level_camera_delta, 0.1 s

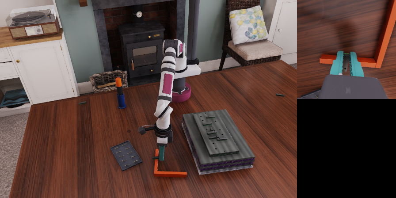R 14 806 688, -5 100 0, -7 0 -100, 12. Camera 1604, -3 59 81, 100 5 0

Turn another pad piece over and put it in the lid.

R502503500500500495497
